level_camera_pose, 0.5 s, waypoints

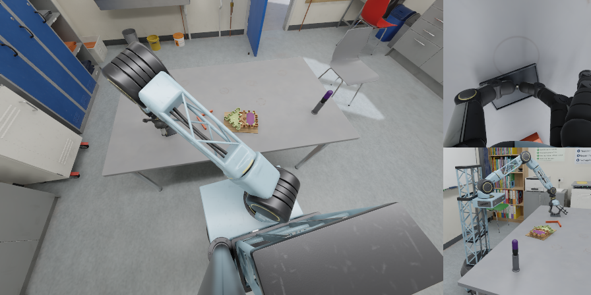R -387 863 635, -2 98 22, -8 -22 97, 6, tips 0 -16 158, 30 121 161, 0 13 161, -30 120 161. Base. Camera 875, 0 88 48, 100 0 0
R403716409498598522492478597006t500500500i500500500m500500500r500500500 B500500500

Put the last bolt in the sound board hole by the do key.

R405712409498598522492478597006i500504497m500500499r500505495
